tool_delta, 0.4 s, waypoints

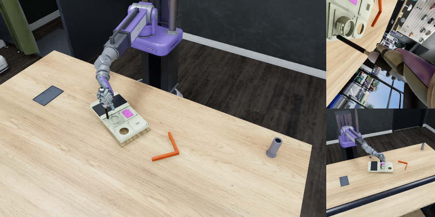R -289 827 838, -49 29 -82, 87 6 -50, 0, tips 65 95 79, 21 44 87, 5 36 82, -11 35 78, -27 40 74. Base. Camera 1021, 1 71 71, 100 -1 0

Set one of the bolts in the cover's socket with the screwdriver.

R499499503500500500500t499501501i500499496m500499495r500500497l500499498
